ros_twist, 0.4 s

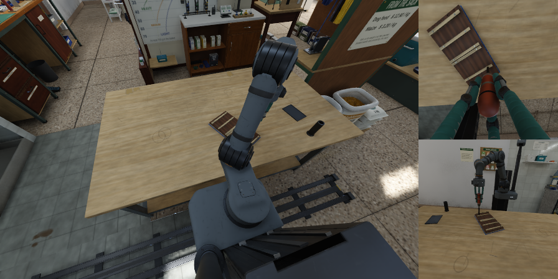R 453 -273 183, 0 0 -100, 61 -79 0, 33. Base. Camera 8 149 756, 54 -16 -83, -29 -96 0

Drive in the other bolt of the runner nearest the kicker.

twist: {linear: {x: -0.001, y: 0.000, z: -0.009}, angular: {x: 0.00, y: 0.00, z: 0.00}}
gripper: {position: 0.000}
cmd_vel: {linear: {x: 0.000, y: 0.000}, angular: {z: 0.000}}
